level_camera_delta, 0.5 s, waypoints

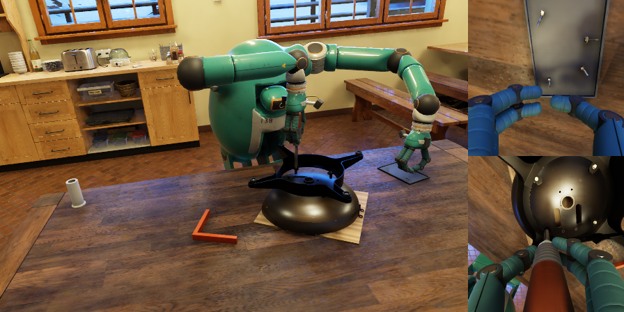R 169 400 1000, 0 100 0, -53 0 -84, 18, tips 0 -19 146, 12 16 146, -12 17 146. L 573 576 1044, -13 99 -10, 95 15 26, 9, tips 0 14 129, 12 -13 131, -12 -12 131. Base. Camera 614, -3 41 91, 100 8 0

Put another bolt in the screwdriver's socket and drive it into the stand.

R500505500500501499486t500520491i500488495m500481492 L499508501500500500501t500501500i500499500m500499500 B500500500
